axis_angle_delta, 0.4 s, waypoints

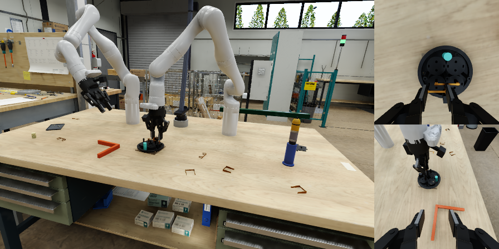R 469 -236 201, 0 62 -79, 100 0 0, 46. L 411 0 72, 3 -1 -100, -22 -98 0, 35. Camera 1278 377 410, -93 -24 -29, -26 96 3

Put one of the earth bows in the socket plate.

right position: 0.0 0.0 0.0
left position: 0.2 0.0 -0.1; rotation: 0.25 0.97 0.03 2.2; gripper: 5.0
